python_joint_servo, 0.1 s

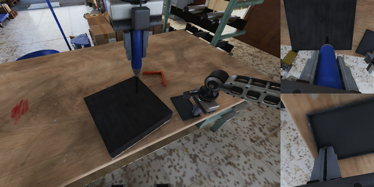R joints 62 55 -84 98 -108 75 -61, 430 -275 783, 0 1 -100, 97 25 1, 2. L joints 109 13 -85 85 -72 100 -86, 422 6 1101, 0 0 -100, 34 -94 0, 31. Torso joints 402. Base. Head -1 48. Camera 119 -1 1273, 67 -1 -75, -1 -100 0
right.servo_j([1.081, 0.962, -1.461, 1.702, -1.887, 1.311, -1.057])
right.gripper.move(0.002)
left.servo_j([1.901, 0.236, -1.484, 1.488, -1.258, 1.753, -1.496])
left.gripper.move(0.031)
torso.move(0.402)
base.move(0.000, 0.000, 0.000)
head.move(-0.014, 0.842)

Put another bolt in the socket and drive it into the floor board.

right.servo_j([1.104, 1.026, -1.397, 1.746, -1.758, 1.318, -1.095])
right.gripper.move(0.000)
left.servo_j([1.885, 0.176, -1.495, 1.448, -1.274, 1.733, -1.484])
left.gripper.move(0.000)
